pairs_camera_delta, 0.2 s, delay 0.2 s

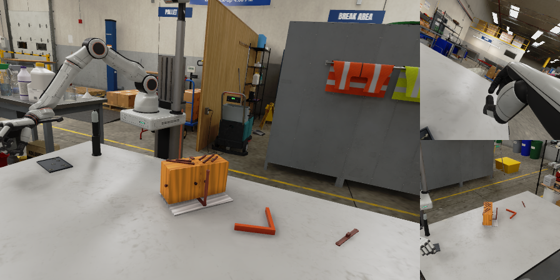R -795 61 938, 3 94 -33, -9 -33 -94, 0, tips 24 53 154, 26 81 157, 9 62 105, -14 57 94, -30 55 85. Base. Camera 503, 10 -95 -30

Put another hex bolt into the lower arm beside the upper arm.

position x=+21 y=+7 z=+34 rotation rx=+5.2 ry=-15.9 rz=-5.1 thumb thumb_x=+0 thumb_y=+0 thumb_z=+0 index index_x=-1 index_y=+0 index_z=+0 middle middle_x=+0 middle_y=+0 middle_z=+0 ring ring_x=+0 ring_y=+0 ring_z=+0 little little_x=+0 little_y=+0 little_z=+0 | base forward=+0 left=+0 turn_left=+0.0
